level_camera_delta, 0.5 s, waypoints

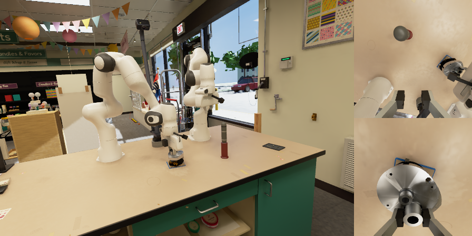R -54 382 990, 2 100 2, 49 1 -87, 27. L 183 176 1094, 0 100 0, -72 0 -70, 26. Camera 1227, -1 18 98, 100 7 0

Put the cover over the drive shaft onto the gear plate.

R499508500500500500473 L500500500
